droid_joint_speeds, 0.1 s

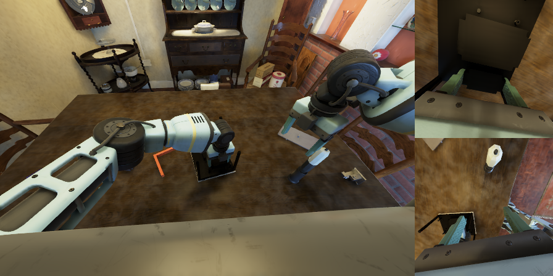R joints 101 64 -72 121 -87 101 125, 400 -301 292, 0 0 -100, -93 -38 0, 85. L joints 96 -8 -109 60 87 -69 -96, 480 -78 51, 0 0 -100, 22 -97 0, 80. Torso joints 471. Base. Camera 147 -5 626, 64 -4 -77, -6 -100 0

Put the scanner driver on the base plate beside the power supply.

[0.00, 0.00, 0.00, 0.00, 0.00, 0.00, 0.00, 0.23, -0.04, 0.04, 0.00, 0.01, -0.02, 0.06, -0.06, 0.37, 0.000, 0.000, 0.000, 0.00]
